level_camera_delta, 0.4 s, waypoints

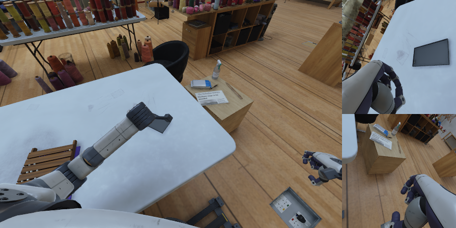R 516 556 192, 0 100 0, 21 0 98, 26, tips 16 18 107, 16 76 107, 6 44 75, -10 40 66, -21 39 59. L -150 546 392, -26 97 -4, 17 0 -99, 0, tips 18 -41 105, 20 -54 107, 7 -45 63, -10 -43 56, -22 -42 51. Base. Head 12 49. Camera 685, 0 76 65, 100 0 0

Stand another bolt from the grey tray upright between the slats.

R500500500500500500499t500500500i500500500m500500500r500500500l500501501 L411506454498498506500t501497499i500506496m500501500r500500500l500500500 B500500500 E499500
